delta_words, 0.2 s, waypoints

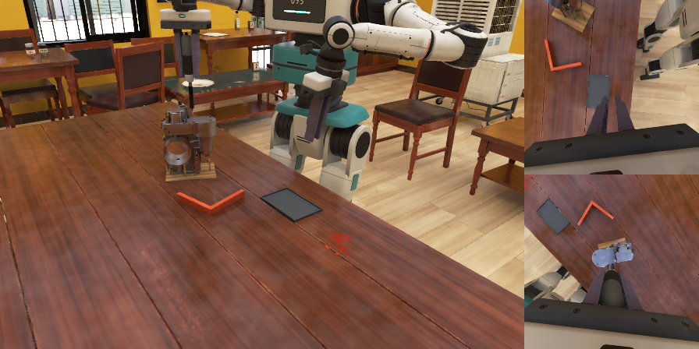R -206 247 1159, 0 100 -2, -98 0 21, 30. L 132 365 973, -14 98 13, 67 0 75, 17. Base. Camera 553, 0 44 90, 100 -1 0

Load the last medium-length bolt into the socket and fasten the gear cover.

R up 1 tipaway 0 close 30 L right 23 down 1 near 16 tipnear 5 tipright 7 B500500500
